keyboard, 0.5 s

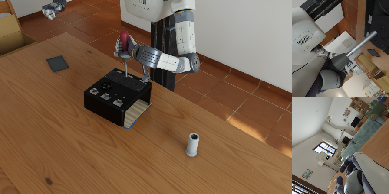R -494 542 1314, 62 -17 -77, -78 0 -62, 3, tips 17 34 107, 18 60 108, 7 43 74, -10 40 66, -21 39 59. L -148 554 936, -97 8 21, -22 -15 -96, 0, tips 37 -65 102, 19 -35 72, 6 -33 72, -8 -28 68, -21 -28 65. Base. Camera 1611, 0 66 75, 100 0 0

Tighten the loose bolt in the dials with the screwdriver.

L> d75 f2 s23 middle 0 1 0
